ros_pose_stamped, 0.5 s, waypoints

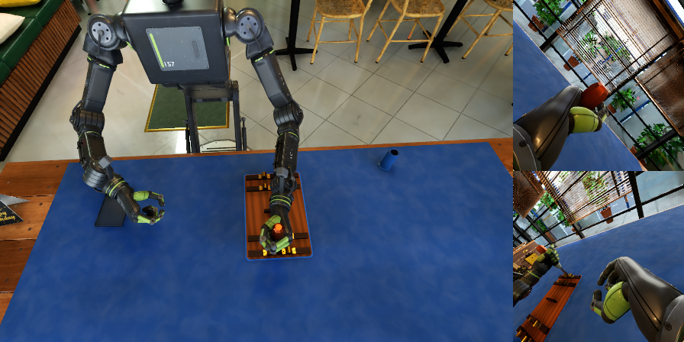R 537 -51 126, -8 90 -42, 100 8 0, 2, tips 18 34 106, 18 59 108, 6 44 74, -10 40 66, -21 39 60. L 686 221 181, 64 -77 5, -76 -64 -11, 0, tips 35 -64 102, 20 -38 68, 6 -36 68, -9 -32 64, -22 -30 62. Base. Camera 860 225 824, -53 0 -85, 4 100 -2
right_pose: {position: {x: 0.5372, y: -0.0506, z: 0.1263}, orientation: {x: -0.571, y: -0.621, z: -0.363, w: 0.395}}
right_gripper: {position: 0.0021}
right_thumb: {thumb_x: 0.0176, thumb_y: 0.0344, thumb_z: 0.1061}
right_index: {index_x: 0.0183, index_y: 0.0594, index_z: 0.1077}
right_middle: {middle_x: 0.0060, middle_y: 0.0435, middle_z: 0.0743}
right_ring: {ring_x: -0.0099, ring_y: 0.0405, ring_z: 0.0657}
right_little: {little_x: -0.0215, little_y: 0.0389, little_z: 0.0596}
left_pose: {position: {x: 0.6862, y: 0.2211, z: 0.1810}, orientation: {x: 0.606, y: -0.328, z: 0.672, w: 0.270}}
left_gripper: {position: 0.0000}
left_thumb: {thumb_x: 0.0350, thumb_y: -0.0640, thumb_z: 0.1023}
left_index: {index_x: 0.0200, index_y: -0.0375, index_z: 0.0680}
left_middle: {middle_x: 0.0061, middle_y: -0.0362, middle_z: 0.0681}
left_ring: {ring_x: -0.0091, ring_y: -0.0321, ring_z: 0.0638}
left_little: {little_x: -0.0217, little_y: -0.0303, little_z: 0.0617}
base: {forward: 0.0000, left: 0.0000, turn_left: 0.000}

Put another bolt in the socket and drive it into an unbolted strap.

right_pose: {position: {x: 0.5370, y: -0.0506, z: 0.1264}, orientation: {x: -0.571, y: -0.621, z: -0.363, w: 0.395}}
right_gripper: {position: 0.0020}
right_index: {index_x: 0.0187, index_y: 0.0596, index_z: 0.1072}
right_middle: {middle_x: 0.0058, middle_y: 0.0437, middle_z: 0.0743}
right_ring: {ring_x: -0.0099, ring_y: 0.0406, ring_z: 0.0651}
right_little: {little_x: -0.0214, little_y: 0.0387, little_z: 0.0594}
left_pose: {position: {x: 0.6847, y: 0.2207, z: 0.1807}, orientation: {x: 0.608, y: -0.330, z: 0.670, w: 0.269}}
left_thumb: {thumb_x: 0.0346, thumb_y: -0.0657, thumb_z: 0.1015}
left_index: {index_x: 0.0212, index_y: -0.0465, index_z: 0.0571}
left_middle: {middle_x: 0.0056, middle_y: -0.0461, middle_z: 0.0580}
left_ring: {ring_x: -0.0103, ring_y: -0.0430, ring_z: 0.0529}
left_little: {little_x: -0.0219, little_y: -0.0403, little_z: 0.0467}
base: {forward: 0.0000, left: 0.0001, turn_left: 0.000}
